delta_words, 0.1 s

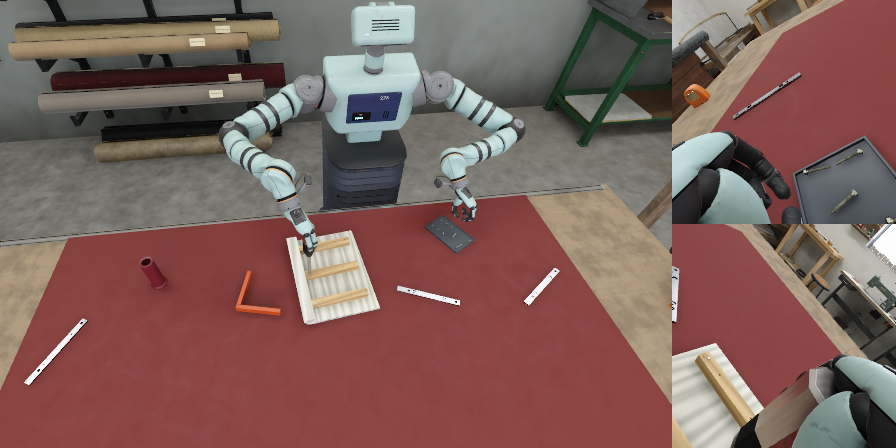R -67 795 639, 10 99 3, 47 -2 -88, 33, tips 12 14 104, 18 60 106, 4 58 106. L 440 924 846, -11 98 -18, -77 3 64, 3, tips 14 -28 91, 15 -50 92, 6 -37 62. Base. Camera 981, 1 75 66, 100 -1 0

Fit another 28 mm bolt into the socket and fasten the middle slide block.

R left 2 down 10 tipaway 1 close 5t501505500i500496498m500497498 L left 1 down 1 near 1 tipaway 0 open 1t500499499i500500500m500500500 B500500500
